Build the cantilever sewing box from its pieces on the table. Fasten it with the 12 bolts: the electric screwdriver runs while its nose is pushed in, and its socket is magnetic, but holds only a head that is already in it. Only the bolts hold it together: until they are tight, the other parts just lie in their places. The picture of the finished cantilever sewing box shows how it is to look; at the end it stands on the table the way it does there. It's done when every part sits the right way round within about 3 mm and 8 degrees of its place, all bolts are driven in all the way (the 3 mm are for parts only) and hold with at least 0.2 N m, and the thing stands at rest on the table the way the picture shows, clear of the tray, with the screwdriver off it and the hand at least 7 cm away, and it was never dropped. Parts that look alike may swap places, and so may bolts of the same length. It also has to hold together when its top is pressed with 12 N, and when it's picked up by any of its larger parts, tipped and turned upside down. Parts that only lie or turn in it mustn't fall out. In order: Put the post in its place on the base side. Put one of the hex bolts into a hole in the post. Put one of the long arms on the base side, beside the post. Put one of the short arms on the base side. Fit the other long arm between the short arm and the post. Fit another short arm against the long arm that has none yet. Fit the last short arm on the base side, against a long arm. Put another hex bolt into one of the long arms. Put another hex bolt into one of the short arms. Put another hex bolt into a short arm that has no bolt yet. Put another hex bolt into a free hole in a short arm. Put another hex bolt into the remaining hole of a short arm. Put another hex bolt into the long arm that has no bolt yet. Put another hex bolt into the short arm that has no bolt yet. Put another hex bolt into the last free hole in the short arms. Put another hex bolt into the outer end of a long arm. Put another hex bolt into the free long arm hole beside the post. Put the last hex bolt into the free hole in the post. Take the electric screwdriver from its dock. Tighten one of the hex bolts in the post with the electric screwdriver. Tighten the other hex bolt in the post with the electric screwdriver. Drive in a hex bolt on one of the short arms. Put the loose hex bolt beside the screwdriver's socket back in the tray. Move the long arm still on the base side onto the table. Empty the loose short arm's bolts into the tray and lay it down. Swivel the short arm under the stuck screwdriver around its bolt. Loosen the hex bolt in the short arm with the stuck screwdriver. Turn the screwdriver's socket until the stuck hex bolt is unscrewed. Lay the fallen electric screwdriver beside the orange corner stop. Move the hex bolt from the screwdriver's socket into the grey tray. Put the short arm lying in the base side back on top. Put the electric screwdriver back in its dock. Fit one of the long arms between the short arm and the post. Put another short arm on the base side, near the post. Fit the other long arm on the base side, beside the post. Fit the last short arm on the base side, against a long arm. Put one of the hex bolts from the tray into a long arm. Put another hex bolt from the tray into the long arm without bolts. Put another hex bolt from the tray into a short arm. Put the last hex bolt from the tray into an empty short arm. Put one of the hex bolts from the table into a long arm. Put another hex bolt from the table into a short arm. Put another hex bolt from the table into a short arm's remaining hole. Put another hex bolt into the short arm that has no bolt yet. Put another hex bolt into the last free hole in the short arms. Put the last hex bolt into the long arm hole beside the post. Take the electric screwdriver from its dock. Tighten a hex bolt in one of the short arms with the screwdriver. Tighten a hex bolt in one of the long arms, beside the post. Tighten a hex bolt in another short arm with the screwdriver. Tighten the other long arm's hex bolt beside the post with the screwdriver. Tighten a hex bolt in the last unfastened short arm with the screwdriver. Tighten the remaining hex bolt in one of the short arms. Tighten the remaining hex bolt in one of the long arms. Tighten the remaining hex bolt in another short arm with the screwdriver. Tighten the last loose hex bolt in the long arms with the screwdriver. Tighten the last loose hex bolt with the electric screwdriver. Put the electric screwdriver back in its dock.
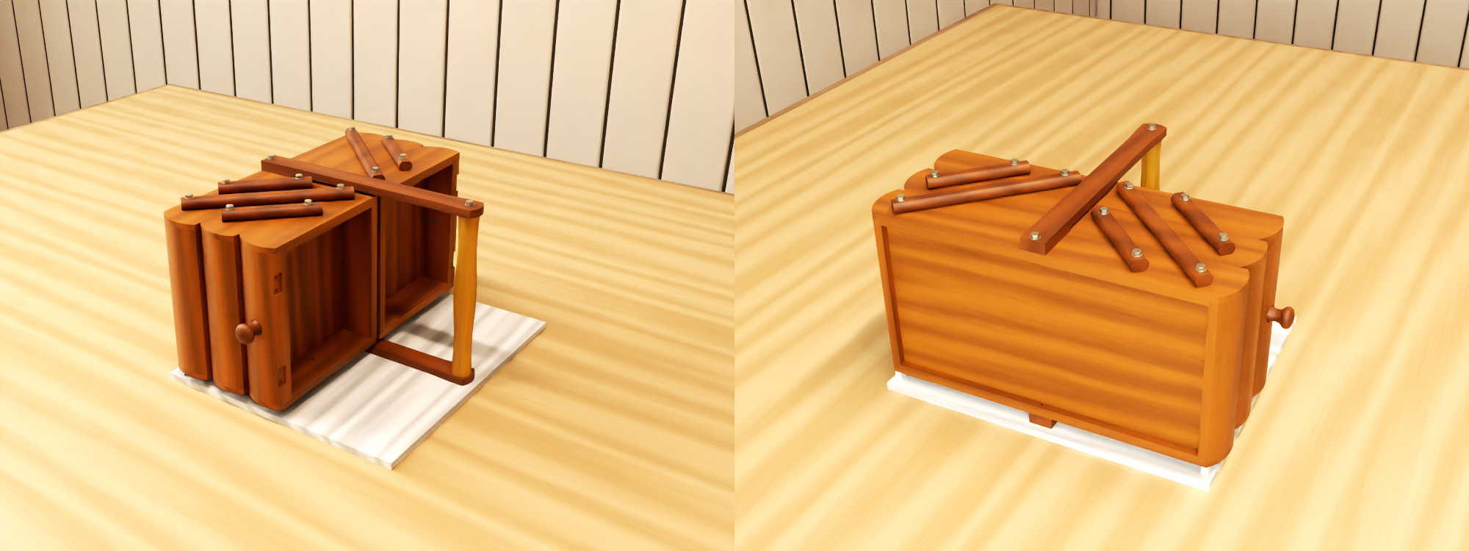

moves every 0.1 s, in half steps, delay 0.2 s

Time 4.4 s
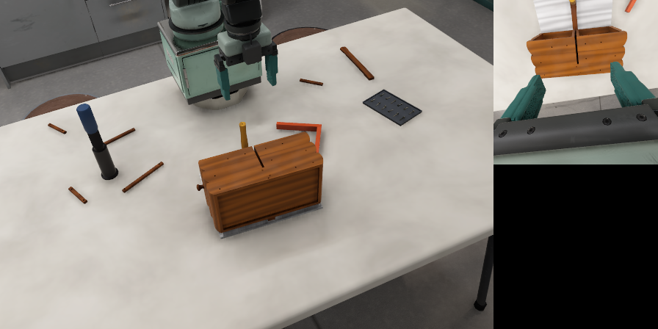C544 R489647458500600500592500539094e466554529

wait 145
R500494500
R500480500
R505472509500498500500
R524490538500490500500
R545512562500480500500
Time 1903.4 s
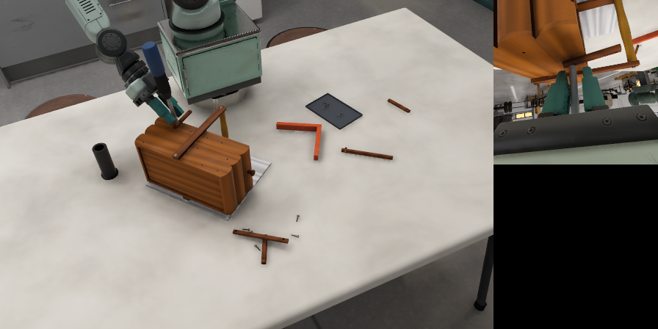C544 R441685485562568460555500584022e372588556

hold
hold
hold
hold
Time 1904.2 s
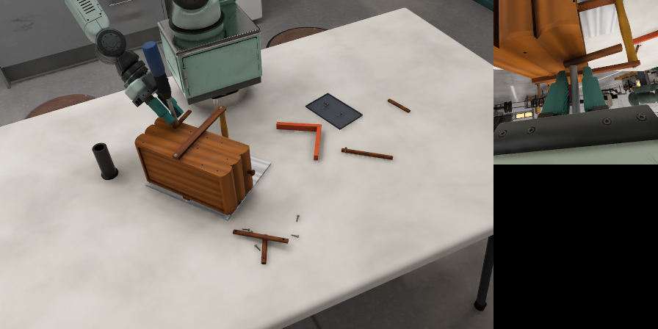C544 R440685484562568460555500584022e372588557

hold
R500500500
hold
hold
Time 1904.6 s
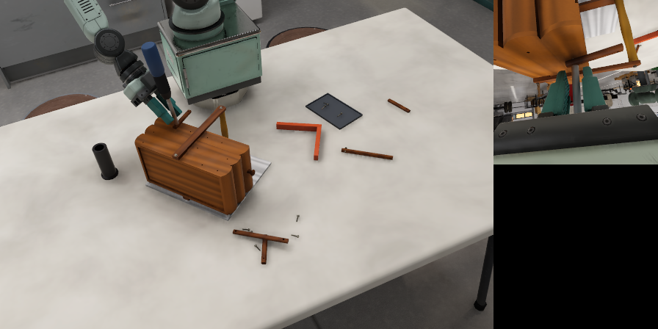C544 R440685484562568460555500584022e372588557

hold
R500500500500500500478
hold
hold
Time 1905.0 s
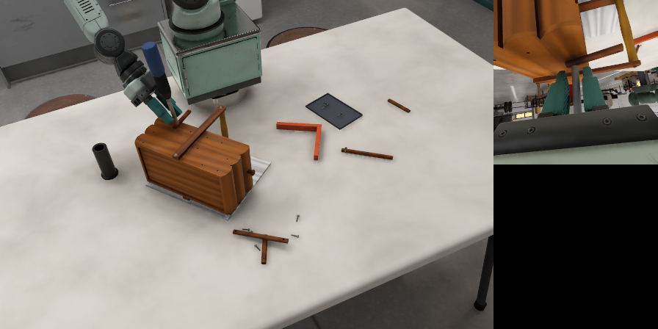C544 R440685485562568460555500584022e372588557

hold
R499500499499496501500
R499500499499482501500
R499500499499470501500
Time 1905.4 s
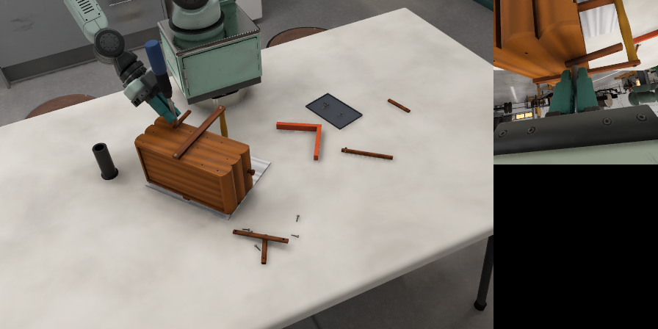C544 R440685485562568461554499584010e372588556

R499500499497466503500
R499500499497464503500
R499500499497462503500
R501500499497462503500
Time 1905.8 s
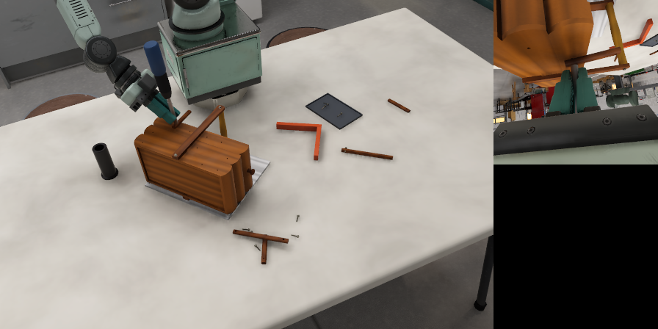C544 R440685485570568478531499595010e374588550

R501500499496462501500
R500500497496462501500
R500500497496464501500
R500500497496464501500
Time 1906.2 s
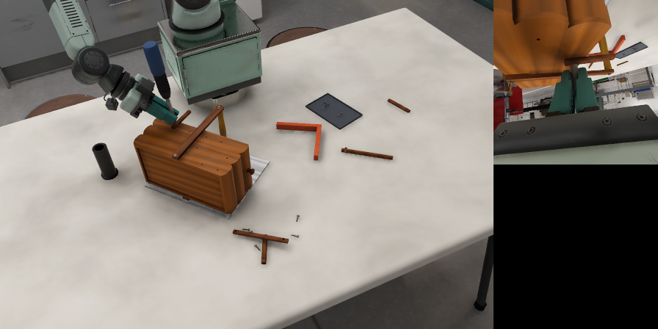C544 R440685485574567500502499600010e376590541

R500500497497464500500
R500500497497464500500
R502500496497464500500
R502500496497464500500
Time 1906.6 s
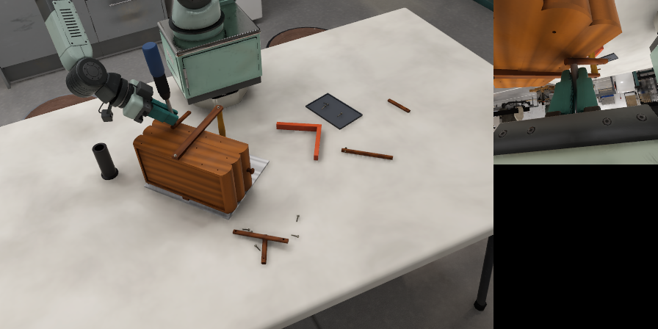C544 R440685485571568520474499597010e378593532

R502500496497464500500
R503500497497464500500
R506500497497464500500
R506500497496464498500
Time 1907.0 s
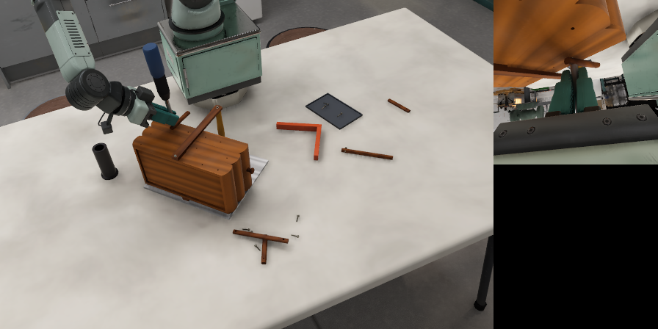C544 R440685485564568537451499587010e380595526

R506500497496464498500
R506500497496464498500
R506500497496462498500
R506500497497462497500
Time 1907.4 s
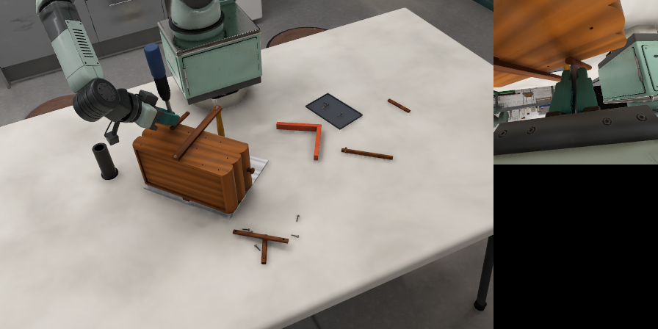C544 R439685485549568555427499568010e386599515

R506500497499464499500
R506500497499464499500
R506498497497464497500
R507498499497464497500
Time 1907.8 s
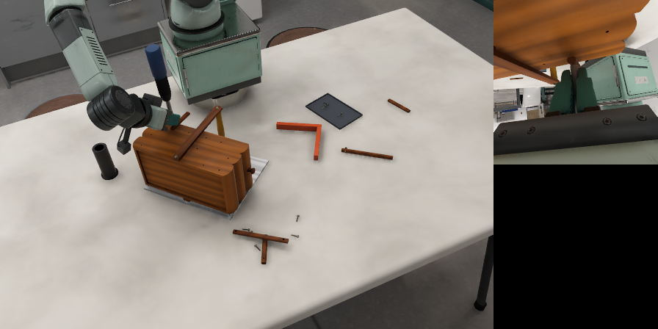C544 R439685484532567567410499544010e392601507

R507500499499464499500
R507500499499468499500
R507500499499480499500
R507500499497494497514
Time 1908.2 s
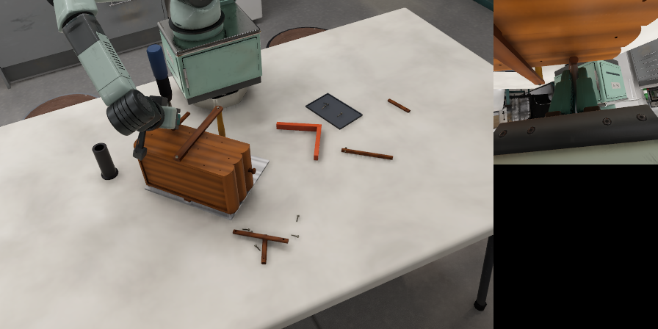C544 R439685484513568572402499519010e398602502

R506500500500500497512
hold
hold
R503500500499506499500
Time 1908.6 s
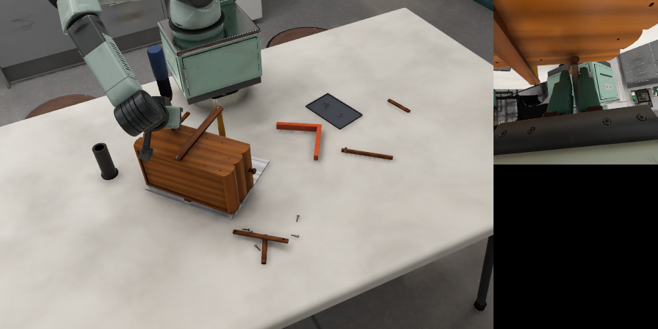C544 R440685484511567573401500515022e399602501

R501500501499518499500
R500500500500532500500
R500500500500538500500
R500500500500536500500
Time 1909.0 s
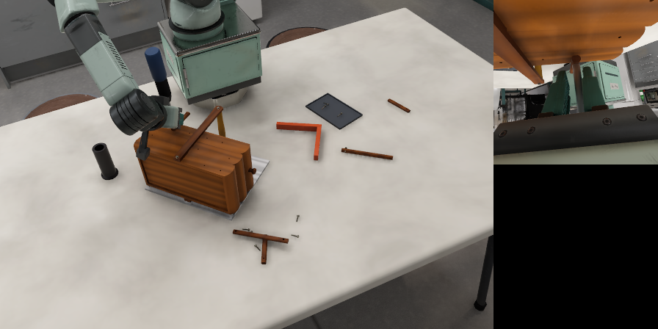C544 R440685484521568571404500528022e396602504

R500500500500536500500
R500500500500538500500
R500500500500538500500
R500500500500536500500
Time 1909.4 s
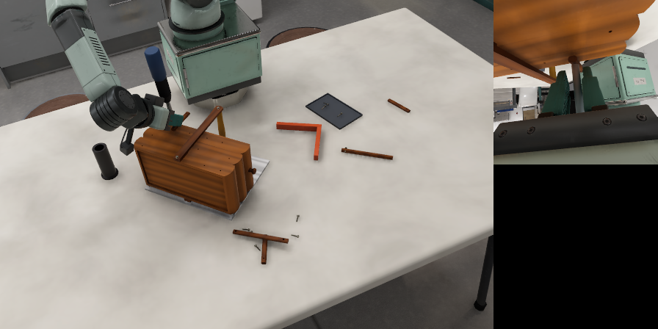C544 R440685484540568562416500554022e390600510

R500500500500536500500
R499500499499538499500
R500498500499538499500
R500498500500536500500
